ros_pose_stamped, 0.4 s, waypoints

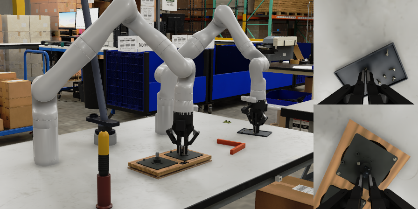R 424 38 817, -1 0 -100, 87 49 0, 11. L 374 637 788, 0 0 -100, -97 22 0, 2. Camera 1469 -1156 1275, -69 70 -18, 71 71 1
right_pose: {position: {x: 0.4236, y: 0.0381, z: 0.8166}, orientation: {x: -0.506, y: -0.863, z: 0.001, w: 0.002}}
right_gripper: {position: 0.0112}
left_pose: {position: {x: 0.3736, y: 0.6374, z: 0.7880}, orientation: {x: 0.624, y: -0.782, z: -0.001, w: 0.000}}
left_gripper: {position: 0.0020}

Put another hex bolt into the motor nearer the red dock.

right_pose: {position: {x: 0.4237, y: 0.0386, z: 0.8455}, orientation: {x: -0.506, y: -0.863, z: -0.002, w: 0.005}}
left_pose: {position: {x: 0.3746, y: 0.6258, z: 0.8160}, orientation: {x: 0.630, y: -0.776, z: 0.009, w: 0.002}}
left_gripper: {position: 0.0000}
